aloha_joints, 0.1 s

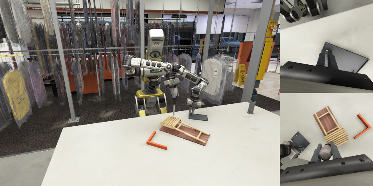R joints 116 16 -106 94 96 -66 52, 493 15 237, 35 17 -92, 42 -91 -1, 27. L joints 46 51 -56 108 -108 92 -157, 398 215 20, -5 -13 -99, 41 90 -14, 10. Torso joints 349. Base. Camera 1436 -471 630, -92 22 -34, 24 97 -2
[0.800, 0.887, -0.981, 1.877, -1.893, 1.599, -2.733, 0.09, 2.021, 0.285, -1.847, 1.635, 1.682, -1.154, 0.909, 0.25, 0.349, 0.000, 0.000, 0.000]

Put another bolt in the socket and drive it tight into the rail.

[0.793, 0.886, -0.984, 1.871, -1.897, 1.588, -2.737, 0.09, 2.016, 0.284, -1.852, 1.638, 1.674, -1.149, 0.914, 0.00, 0.349, 0.000, 0.000, 0.000]
